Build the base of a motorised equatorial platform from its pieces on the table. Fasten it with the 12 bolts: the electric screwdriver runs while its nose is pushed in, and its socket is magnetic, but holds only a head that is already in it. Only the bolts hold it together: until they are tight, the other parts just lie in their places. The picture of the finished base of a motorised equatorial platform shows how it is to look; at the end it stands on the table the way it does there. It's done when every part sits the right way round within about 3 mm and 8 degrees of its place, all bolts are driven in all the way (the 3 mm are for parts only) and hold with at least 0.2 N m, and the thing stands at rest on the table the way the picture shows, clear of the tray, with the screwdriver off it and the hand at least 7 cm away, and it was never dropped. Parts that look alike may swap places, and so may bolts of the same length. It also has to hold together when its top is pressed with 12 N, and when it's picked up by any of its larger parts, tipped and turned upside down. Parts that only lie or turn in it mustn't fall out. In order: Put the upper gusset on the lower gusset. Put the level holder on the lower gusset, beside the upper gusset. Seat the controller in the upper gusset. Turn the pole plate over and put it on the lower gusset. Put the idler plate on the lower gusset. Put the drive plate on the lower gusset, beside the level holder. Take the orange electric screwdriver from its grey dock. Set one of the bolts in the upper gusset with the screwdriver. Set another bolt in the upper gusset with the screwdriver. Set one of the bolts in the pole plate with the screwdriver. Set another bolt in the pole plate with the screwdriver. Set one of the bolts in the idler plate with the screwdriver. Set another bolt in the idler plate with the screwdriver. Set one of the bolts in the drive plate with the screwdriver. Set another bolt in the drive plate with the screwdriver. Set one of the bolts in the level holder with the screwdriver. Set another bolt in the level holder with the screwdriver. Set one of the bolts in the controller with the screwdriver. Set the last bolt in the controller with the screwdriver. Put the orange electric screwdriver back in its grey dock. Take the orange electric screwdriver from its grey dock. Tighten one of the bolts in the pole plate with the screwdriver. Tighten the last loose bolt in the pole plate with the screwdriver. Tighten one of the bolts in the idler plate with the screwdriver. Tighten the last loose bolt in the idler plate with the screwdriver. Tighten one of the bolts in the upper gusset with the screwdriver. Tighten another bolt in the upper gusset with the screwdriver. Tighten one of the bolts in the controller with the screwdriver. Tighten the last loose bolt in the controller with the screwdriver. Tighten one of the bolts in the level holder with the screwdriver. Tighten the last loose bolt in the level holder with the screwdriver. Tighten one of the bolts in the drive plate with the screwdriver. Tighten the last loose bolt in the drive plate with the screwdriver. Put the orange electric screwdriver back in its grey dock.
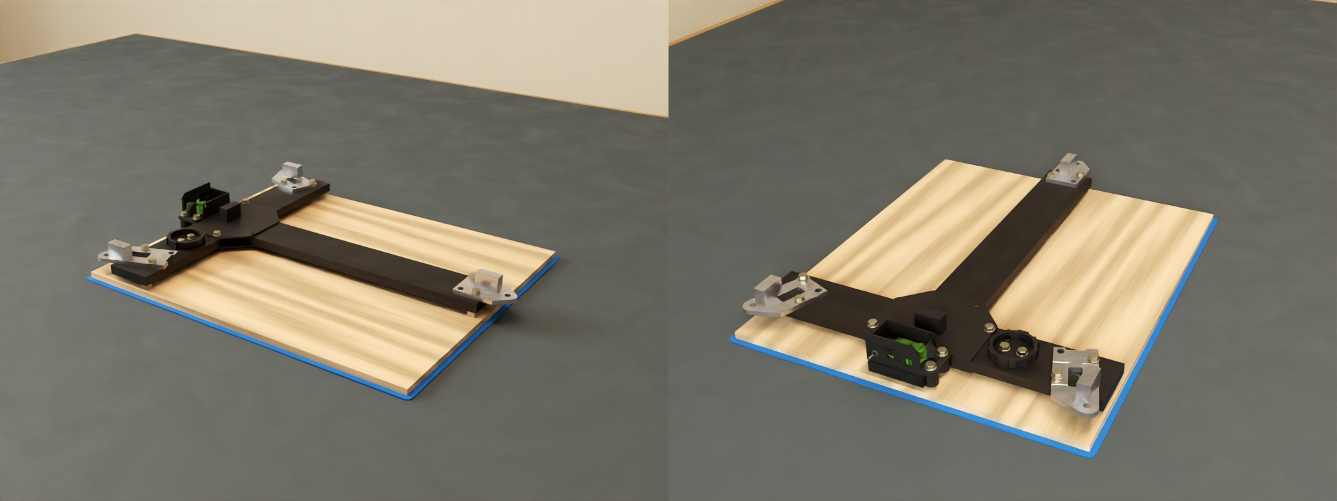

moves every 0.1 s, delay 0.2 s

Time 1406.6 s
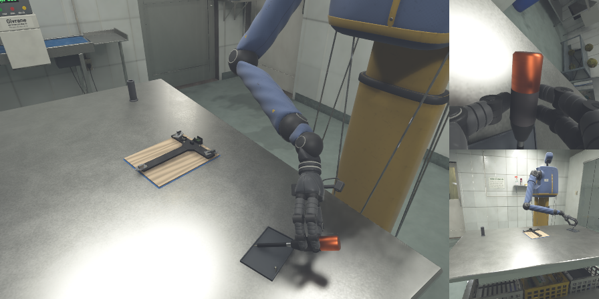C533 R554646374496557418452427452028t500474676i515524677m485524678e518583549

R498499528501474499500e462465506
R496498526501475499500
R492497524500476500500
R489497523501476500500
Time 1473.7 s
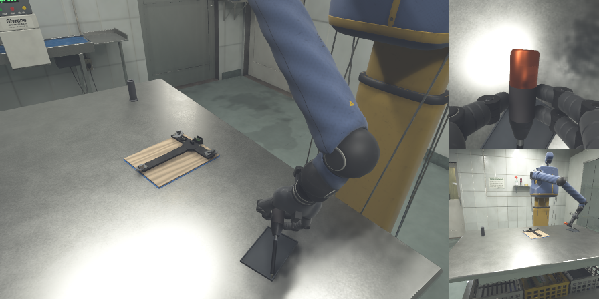C533 R537647394485587546597523489029t500471675i515523677m485523677e519502432

hold
hold
hold
hold
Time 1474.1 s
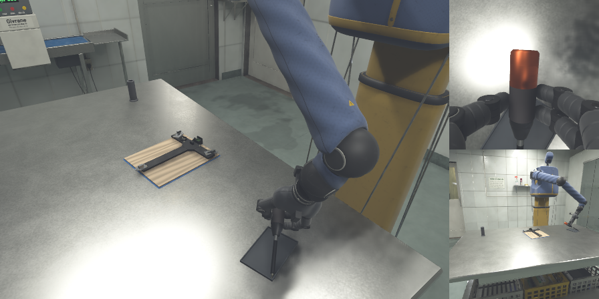C533 R537646394485588546597523489029t500471675i515523677m485523677e519502432

hold
hold
hold
hold
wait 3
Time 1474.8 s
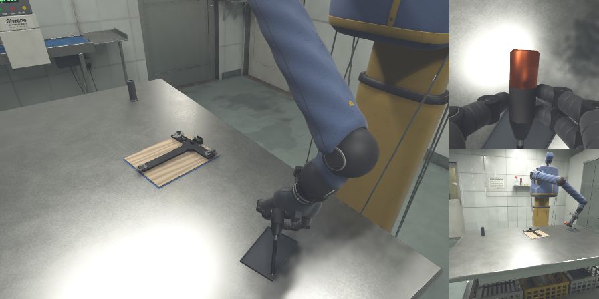C533 R537646394485588546597523489029t500471675i515523677m485523677e519502432

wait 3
R503498499501502500500
R508498496501506499500
R510498495501508498500i500486495
R505498497500507495500
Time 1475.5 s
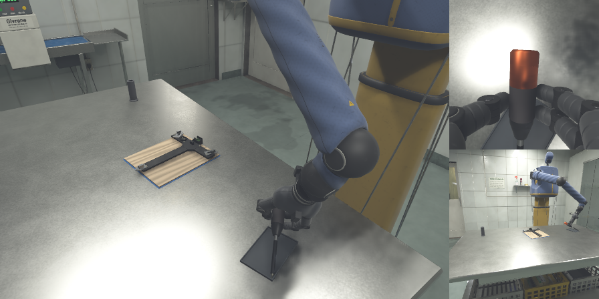C533 R538646394486587547596523486029t500471675i515523677m485523677e520503432

R501499499498506491500
R498499500496506487500
R498499501495507485500t500519493
R497498500495507485500
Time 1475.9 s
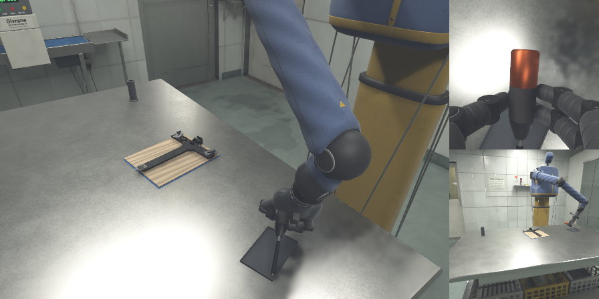C533 R540646393500588547596513476029t500471675i515523677m485523677e513505437

R498498500495508484500
R499498500495508484500
R498499500495508484500
R498498501495507484500
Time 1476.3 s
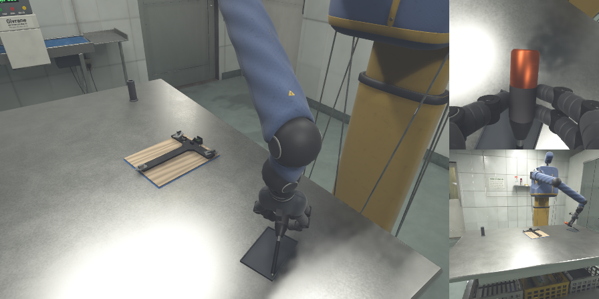C533 R539646393521589540594493467029t500471675i515523677m485523677e504507446

R499499501495507484500
R499499501495508485500
R498499501496508485500
R499499501496507484500
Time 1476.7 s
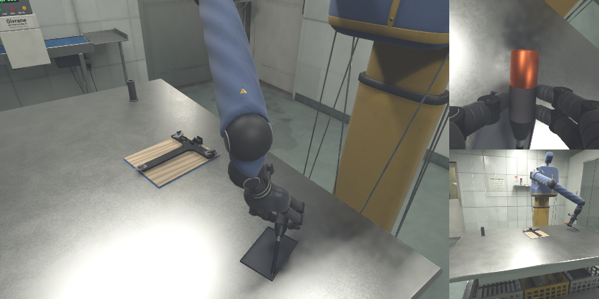C533 R539646393548583529584466457029t500471675i515523677m485523677e493514461

R499500500495508484500
R499500502495508485500
R499500502495508485500
R500500501495508485500
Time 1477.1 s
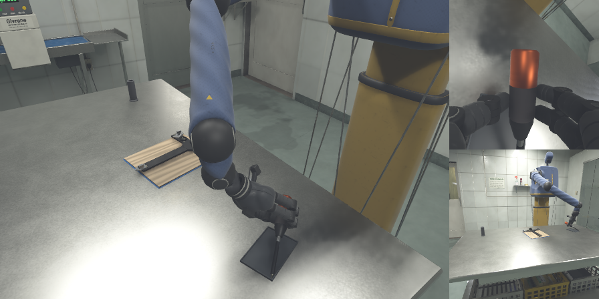C533 R538646393566573519571448452029t500471675i515523677m485523677e491520469

R500500501496507485500
R500500502496507485500
R501500501496508485500
R500501502496508485500
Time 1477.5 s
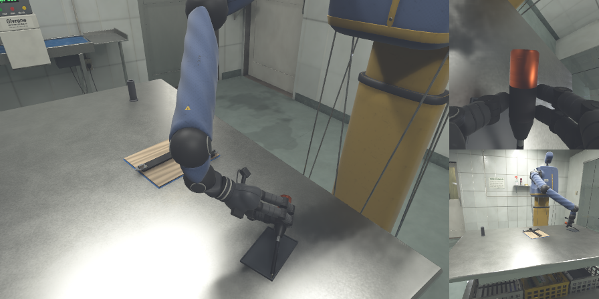C533 R538646393582557506552431450029t500471675i515523677m485523677e490528476

R500501501495507486500i500486496
R501501501496506488500
R501499501498504493500
R502498500501500501500
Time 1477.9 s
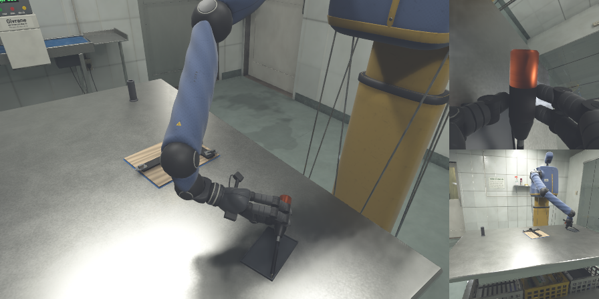C533 R538646393593537493529418451029t500471675i515523677m485523677e493536479

R502497499502496508500
R502496499503495511500
R502496499504494513500
R502496499505494514500
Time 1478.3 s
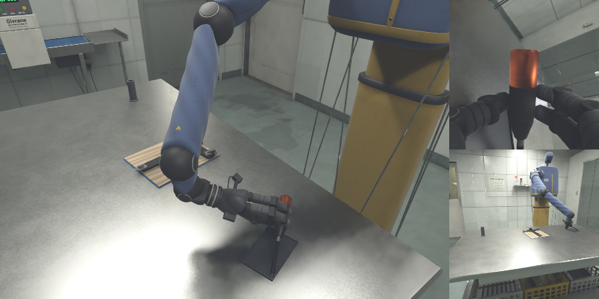C533 R538646393592538494530418451029t500471675i515523678m485523677e493535479

R502496499504494513500
R502497500503494511500
R502496499503496509500m500485495
R502495500
